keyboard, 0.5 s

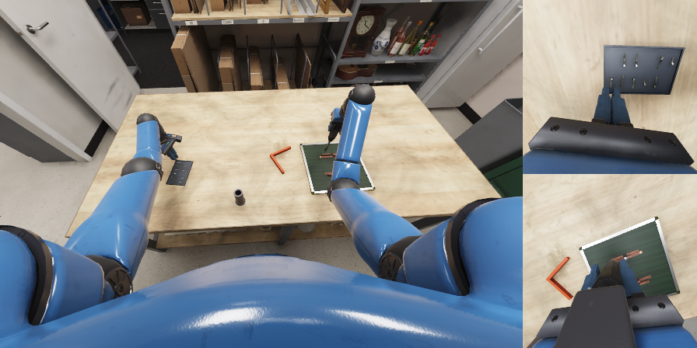R 335 566 584, 4 94 34, 99 0 -11, 37. L -449 722 539, 6 100 -3, -24 -2 -97, 6. Base. Camera 773, 0 86 52, 100 0 0

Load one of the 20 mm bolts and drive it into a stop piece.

R> d1 f1 x10 L> a12 f2 i2 e1 j4 z2
